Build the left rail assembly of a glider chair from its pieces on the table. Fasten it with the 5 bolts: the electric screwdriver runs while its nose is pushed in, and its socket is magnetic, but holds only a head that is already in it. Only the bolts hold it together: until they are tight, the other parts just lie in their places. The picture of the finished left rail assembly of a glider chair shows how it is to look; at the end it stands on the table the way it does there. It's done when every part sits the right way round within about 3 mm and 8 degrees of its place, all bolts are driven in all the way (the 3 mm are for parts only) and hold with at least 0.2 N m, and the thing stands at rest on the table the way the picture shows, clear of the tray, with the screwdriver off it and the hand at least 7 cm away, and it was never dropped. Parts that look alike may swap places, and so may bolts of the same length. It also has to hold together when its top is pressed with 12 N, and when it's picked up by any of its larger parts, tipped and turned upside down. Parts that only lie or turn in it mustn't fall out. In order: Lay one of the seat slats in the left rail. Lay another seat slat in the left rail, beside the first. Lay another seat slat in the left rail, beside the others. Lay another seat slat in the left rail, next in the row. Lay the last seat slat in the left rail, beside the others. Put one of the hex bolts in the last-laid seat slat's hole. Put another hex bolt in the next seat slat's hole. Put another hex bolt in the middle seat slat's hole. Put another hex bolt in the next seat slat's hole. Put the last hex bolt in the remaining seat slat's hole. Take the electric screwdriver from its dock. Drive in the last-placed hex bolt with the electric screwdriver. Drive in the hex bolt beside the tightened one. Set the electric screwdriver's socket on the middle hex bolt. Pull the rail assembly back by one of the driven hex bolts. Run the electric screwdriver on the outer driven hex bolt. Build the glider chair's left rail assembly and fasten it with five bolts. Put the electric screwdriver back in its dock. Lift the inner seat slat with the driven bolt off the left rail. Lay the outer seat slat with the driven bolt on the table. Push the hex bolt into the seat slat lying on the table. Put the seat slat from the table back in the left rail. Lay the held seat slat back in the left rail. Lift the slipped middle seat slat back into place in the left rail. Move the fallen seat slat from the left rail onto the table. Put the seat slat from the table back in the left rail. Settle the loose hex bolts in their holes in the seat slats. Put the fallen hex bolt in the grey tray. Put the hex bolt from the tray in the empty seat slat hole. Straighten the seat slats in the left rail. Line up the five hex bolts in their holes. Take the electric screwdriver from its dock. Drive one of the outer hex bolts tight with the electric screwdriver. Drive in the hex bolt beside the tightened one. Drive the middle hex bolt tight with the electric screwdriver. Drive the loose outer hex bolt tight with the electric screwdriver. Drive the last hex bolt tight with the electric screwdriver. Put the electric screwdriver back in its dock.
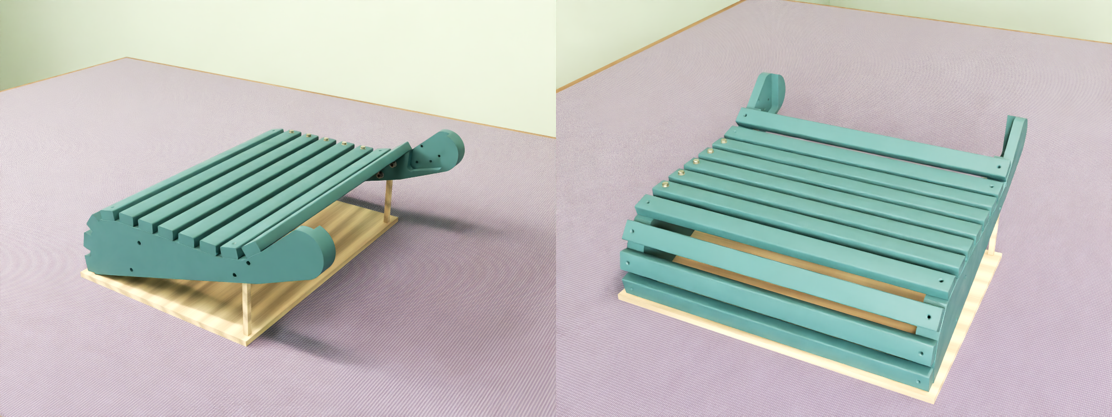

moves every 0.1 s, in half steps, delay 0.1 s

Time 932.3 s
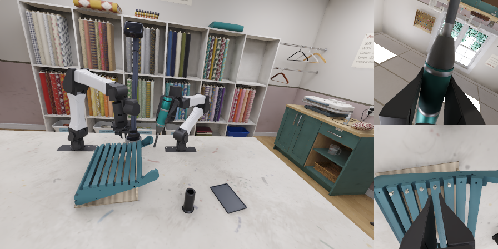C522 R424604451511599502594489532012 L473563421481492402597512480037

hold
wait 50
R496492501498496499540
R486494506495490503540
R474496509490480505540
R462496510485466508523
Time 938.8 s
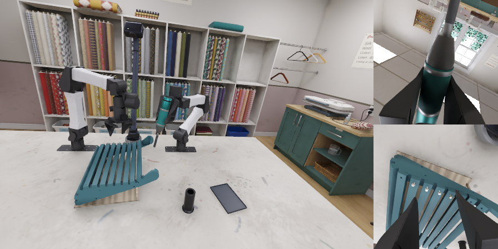C522 R413602454506599487567506574062 L473563421481492402597512480037

R449486489474434517500 L495410511
R451484488476434518500 L480410513472506525500
R454484486476434518500 L456412522474514526500
R455482485476436518500 L428416533476522526500
R459482484476436518500 L403420545479530527500
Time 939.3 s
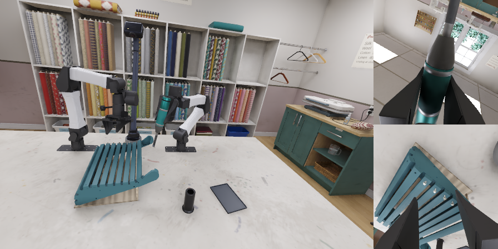C522 R407600454505597478539518590062 L471563422479492403597512478037

R463482485475436520500 L387424558481534528500
R465480484473436519500 L382428569484536527500
R470480483473436519500 L383430580486534527500
R470480483473436519500 L391432587488532528500
R472478481473436519500 L403434590490530528500
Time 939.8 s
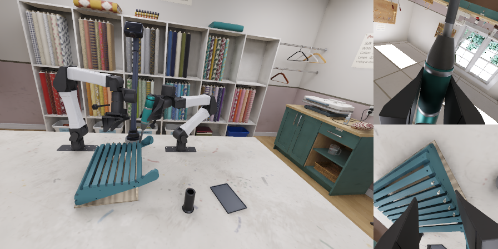C522 R403598453507595469507530595062 L451565432457495410589512456037

R474478482473438519500 L420440581492524529500
R478478483473438521500 L440446562493514525500
R480478484473438521500 L455452539495506524500
R484478485473438521500 L468462516494500519500
R486478485473438521500 L475468499495496515500
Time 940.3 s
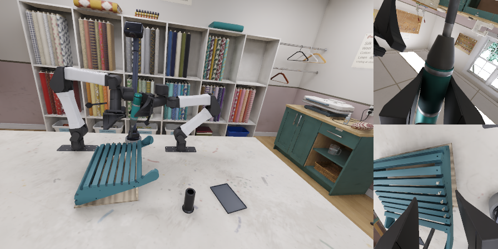C522 R401595453511592461475540588062 L435568446440497420580510440037

R487478486473438521500 L479472492496494513500
R491478487473438521500 L480470490496494513500
R495478490473438521500 L482466491
R497478491471438521500 L485458494496496520500
R498478493471438521500
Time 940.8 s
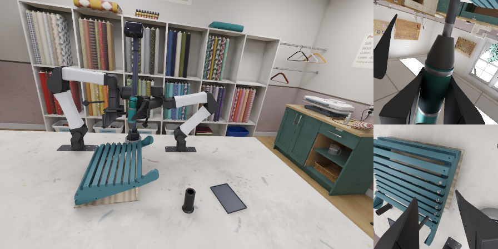C522 R400593452516588456446546571062 L431573446441503419581504441037

R502478494469438520500
R503478497469438520500
R509478498470438518500
R513480504470440516500
R515480506470440516500
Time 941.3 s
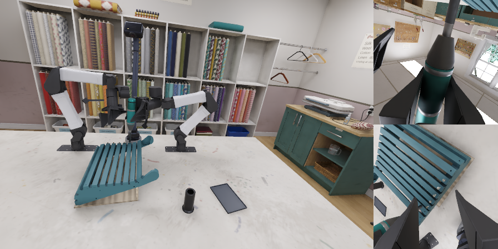C522 R401590453524584451424547544062 L431575446441504419581503442037

R517480507468440516500
R518480509468440516500
R517482511468440516500
R519482514467440513500
R520486516467440513500
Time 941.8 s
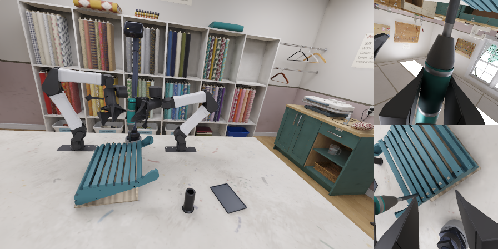C522 R403588456532580449411544513062 L431575446442504419581503442037

R521488521467440513500
R522488523467442513500
R524488526467442511500
R523488530466442511500
R522490531466442511500
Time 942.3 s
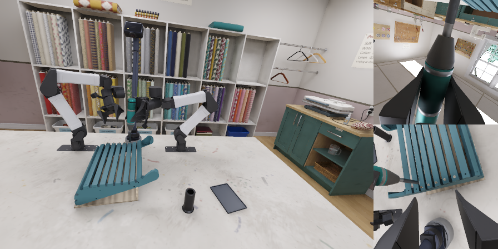C522 R406587460542576449409536479062 L431575446442504419581503442037

R521492535466442511500
R520494537464442510500
R519494541464442508500
R517496542464444508500
R516496544465444506500
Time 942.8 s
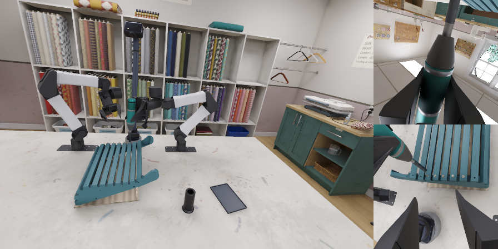C522 R408586466551571452418524447062 L431575446442504419581503442037

R514498546465444506500
R513500548463444506500
R511502549463444506500
R508506550463446504500
R507506548466450502500
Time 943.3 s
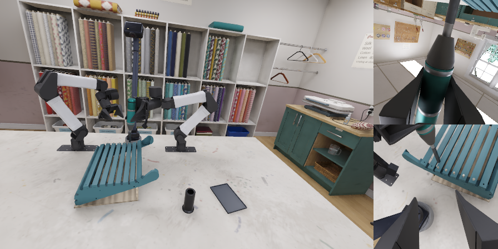C522 R409587473561566457437509423062 L431575446442504419581503442037

R505504541472458502500
R504500530479470500500
R505496518486480498500
R503496509
hold
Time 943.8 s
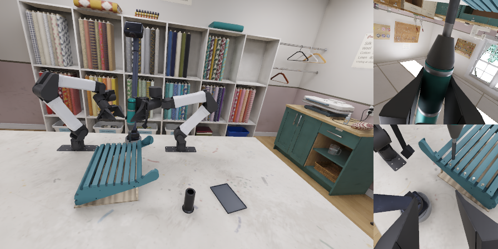C522 R410589480568563462455496411062 L431575446442504419581503442037

hold
hold
hold
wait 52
L491440495495498526500
L487446494497498524500
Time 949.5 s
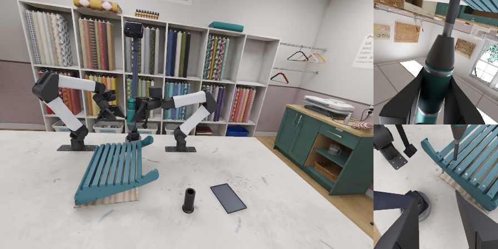C522 R410589480568563463457494410062 L431575446442504419581503442037

L483452495496498520500
L481456494497498518500
L480460496497498518500
L482460497497498516500
L485464495497498516500
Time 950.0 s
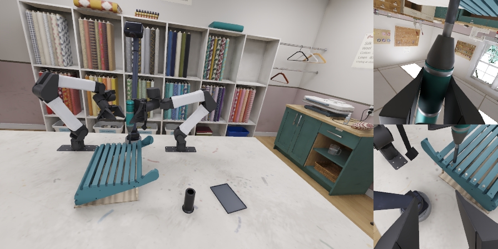C522 R410589480568563463457494410062 L429578446442508419581500442037

L487466496498498514500
L489462495
hold
hold
hold
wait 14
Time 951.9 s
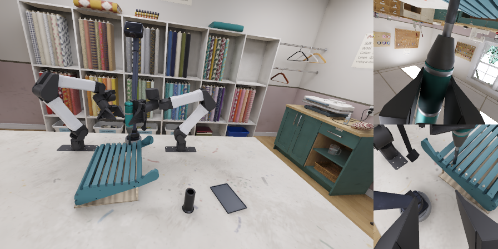C522 R410589480568563463457494410062 L428580446442509419581498442037

hold
hold
hold
hold
hold
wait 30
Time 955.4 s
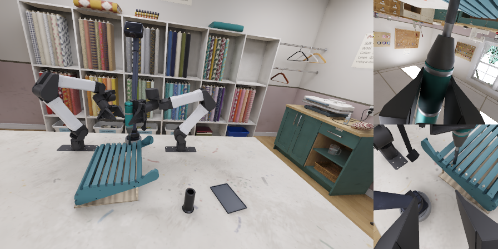C522 R410589480568563463457494410062 L428580446442509419581498442037

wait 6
L490458497
L492450498496498520500
L495442496497498524500
L497428497495498530500
R502496501 L499414498494498536500
L501406498494498540500
L504396499494500542500
L508388500493500546500
L512384501492500548500
L510384507493502544500
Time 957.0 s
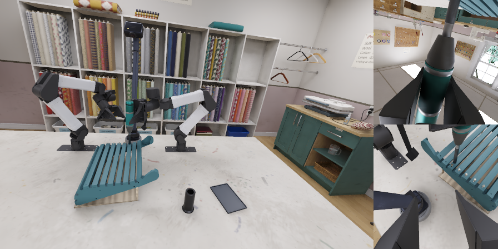C522 R410589480568563463457494410062 L429578445442507419581500442037

L507388512493506540500
L499396518494508534500
L491404522493510529500
L484412525495512526500
L482416524495512524500
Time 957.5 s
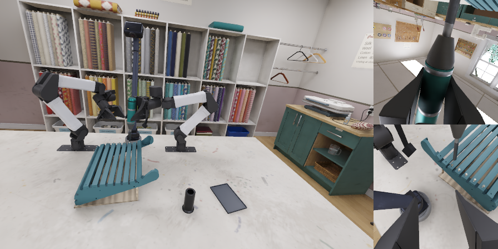C522 R410589480568563463457494410062 L430574447440504420580503440037

hold
hold
hold
hold
hold
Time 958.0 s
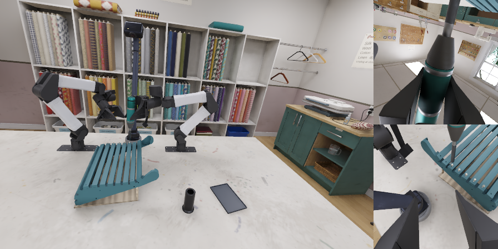C522 R410589480568563463457494410062 L429574449437505422578502437037

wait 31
L492422500
L490430493496502528500
L488434490
L486434490
L486436492496500526500
L485436495
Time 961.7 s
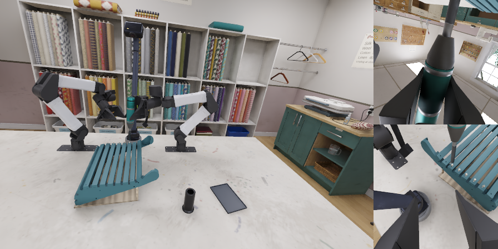C522 R410589480568563463457494410062 L429574449437506423578502437037

L485436495496500526500
L485434495
L485438495496500526500
L484446497498500522500
L486452498498500520500
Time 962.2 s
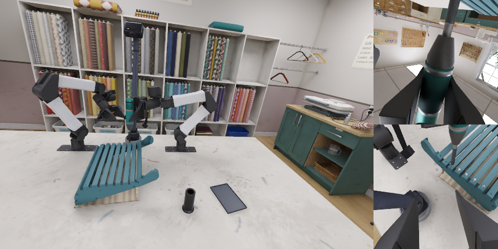C522 R410589480568563463457494410062 L428576448437508423577500437037

L486458498497500518500
L488458499497500518500
hold
hold
hold
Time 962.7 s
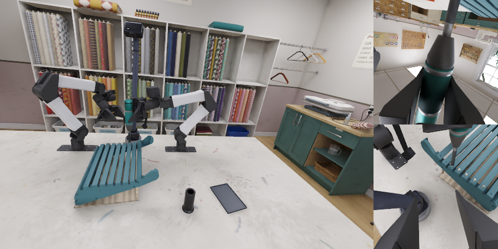C522 R410589480568563463457494410062 L427578449437509423577499436037

hold
hold
hold
hold
hold
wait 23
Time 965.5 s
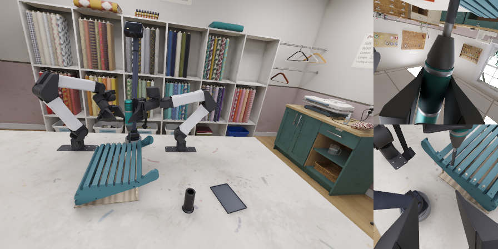C522 R410589480569563463457494410062 L427578449437509423577498436037

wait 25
L492460498497498516500
L494484500500500506500
L500520500500500492500
L512570501505502468500
L522604502507502454500
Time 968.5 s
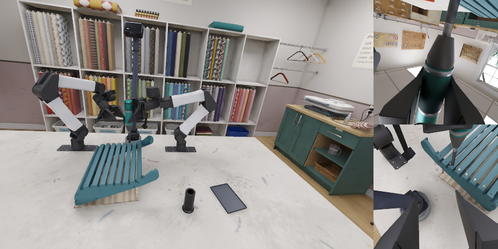C522 R410589480569563463457494410062 L427578449437510423577498436037

L524608503506502452500
hold
hold
L527600502
hold
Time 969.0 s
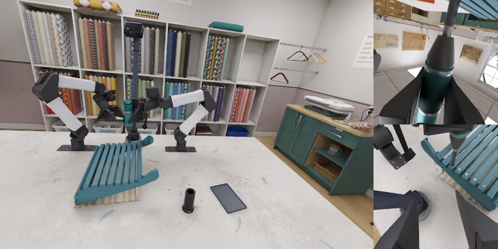C522 R410589480569563463457494410062 L426579449436511424577497436037

hold
hold
hold
hold
hold
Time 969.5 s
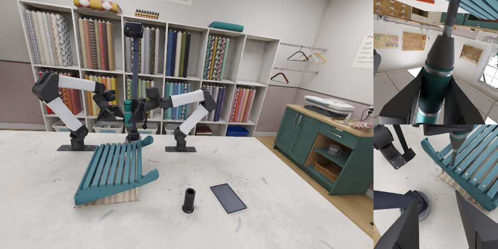C522 R410589480569563463457494410062 L426580449436511424577497436037

hold
hold
hold
hold
hold
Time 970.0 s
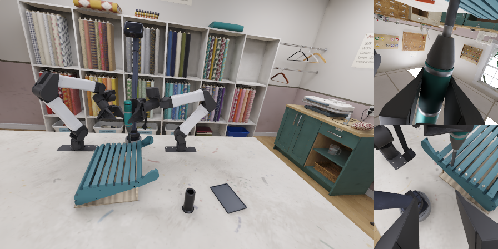C522 R410589480569563463457494410062 L426580449436511424576497436037

hold
hold
hold
hold
hold
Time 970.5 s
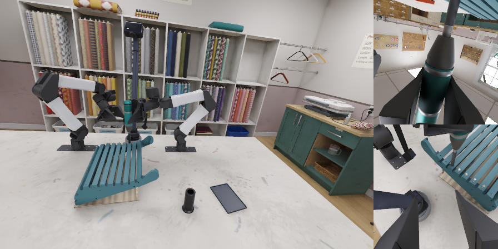C522 R410589480569563463457494410062 L426580449436511424576497436037

hold
L526598504507502456500
hold
L526600505
hold
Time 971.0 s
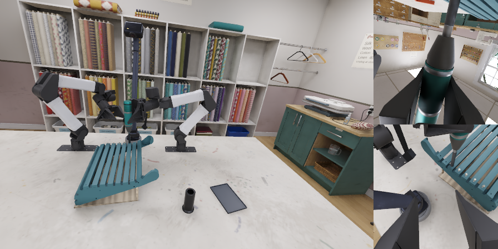C522 R410589480569563463457494410062 L426580449436512424576497436037

L526600505
L524600505507502456500
hold
L526600505
L526600505
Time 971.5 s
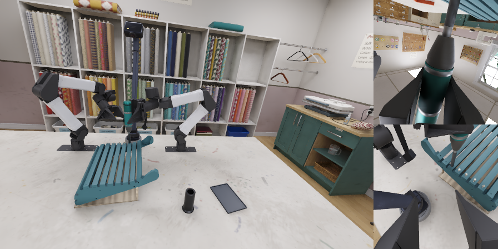C522 R410589480569563463457494410062 L426580449436512424576496435037

L525600507
L525600507507502456500
hold
L526602505
L526602505507502456500
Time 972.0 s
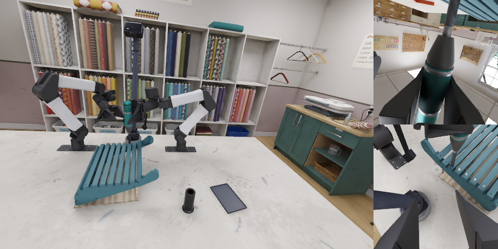C522 R410589480569563463457494410062 L426581449436512424576496435037

hold
L526602505
L526602505
hold
L526602505
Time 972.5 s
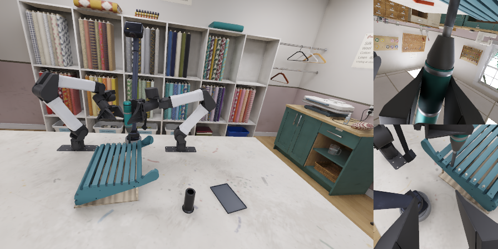C522 R410589480569563463457494410062 L426581449436513424576496436037

L526602505507502456500
hold
hold
hold
hold
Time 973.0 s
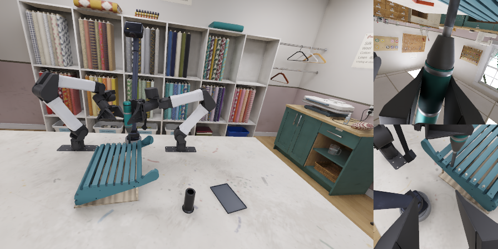C522 R410589480569563463457494410062 L426581449436513424576496436037

hold
hold
hold
hold
hold
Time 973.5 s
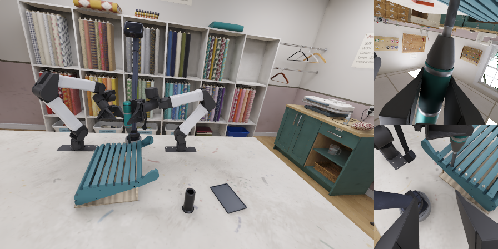C522 R410589480569563463457494410062 L426581449436513424576496436037

hold
hold
hold
hold
hold
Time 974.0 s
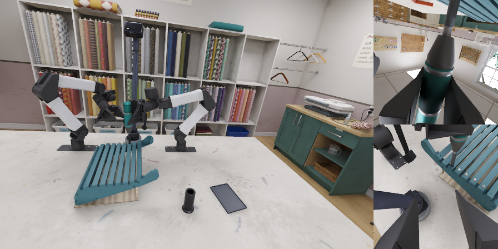C522 R410589480569563463457494410062 L426581449437513423577497436037

hold
hold
hold
hold
hold
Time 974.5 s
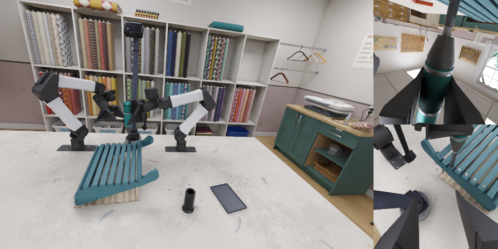C522 R410589480569563463457494410062 L426581449437513423577497436037

hold
hold
hold
hold
hold
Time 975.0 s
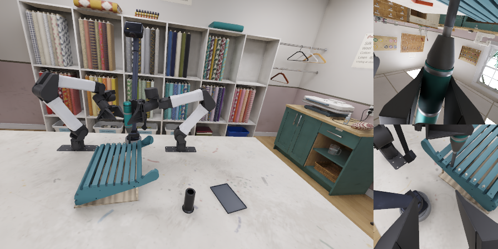C522 R410589480569563463457494410062 L426581449437513423577497436037

hold
hold
hold
hold
hold
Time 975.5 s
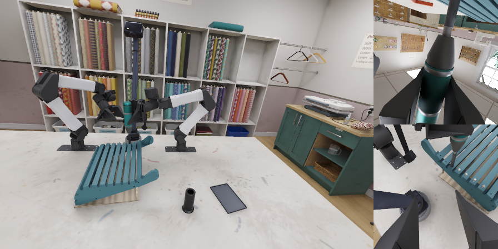C522 R410589480569563463457494410062 L426581449437513423577497436037

hold
hold
hold
hold
hold
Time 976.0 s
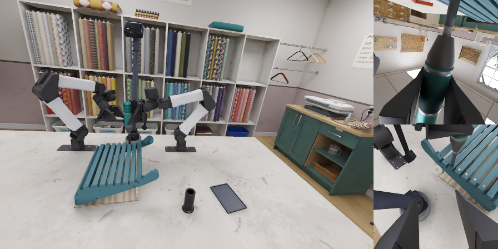C522 R410589480569563463457494410062 L426581449437513423577497436037

hold
hold
hold
hold
hold
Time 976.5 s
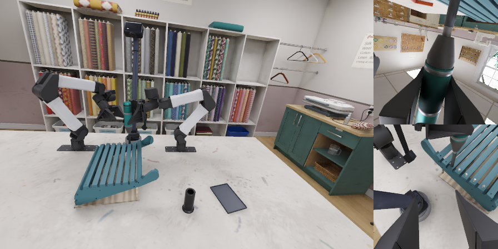C522 R410589480569563463457494410062 L426581449437513423577497436037

hold
hold
hold
hold
hold
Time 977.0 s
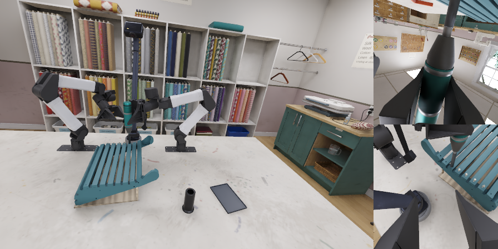C522 R410589480569563463457494410062 L426581449437513423577497436037

hold
hold
hold
hold
hold
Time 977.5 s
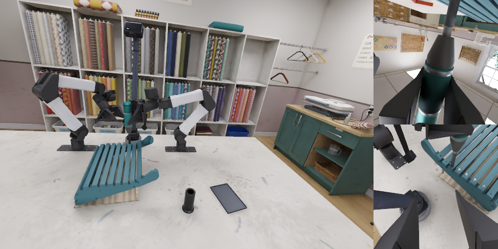C522 R410589480569563463457494410062 L426581449437513423577497436037

hold
hold
hold
hold
hold
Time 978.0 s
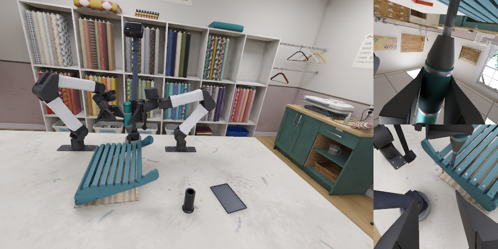C522 R410589480569563463457494410062 L426581449437513423577497436037

hold
hold
hold
hold
hold
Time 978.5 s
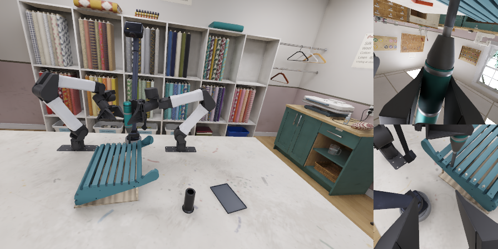C522 R410589480569563463457494410062 L426581449437513423577497436037

hold
hold
hold
hold
hold
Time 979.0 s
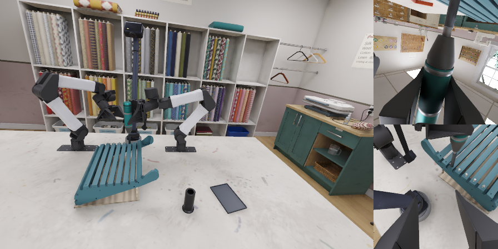C522 R410589480569563463457494410062 L426581449437513423577497436037

hold
hold
hold
L523590507506504458500
L520572504504502466500
